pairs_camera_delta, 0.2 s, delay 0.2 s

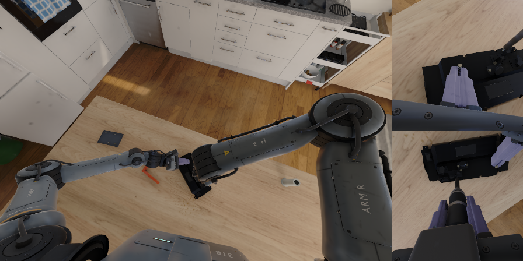R 34 202 610, 0 37 93, -55 -78 31, 30. L -57 185 771, 75 21 63, 13 89 -44, 2. Base. Head 10 68. Camera 856, 0 -38 -93

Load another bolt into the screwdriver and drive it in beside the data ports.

R: position x=+0 y=+0 z=-1 grip=-29 | L: position x=+20 y=+8 z=+14 rotation rx=+4.5 ry=+2.0 rz=+3.3 grip=+1 | base forward=+0 left=+0 turn_left=+0.0 | head pan=+0.2 tilt=+0.0
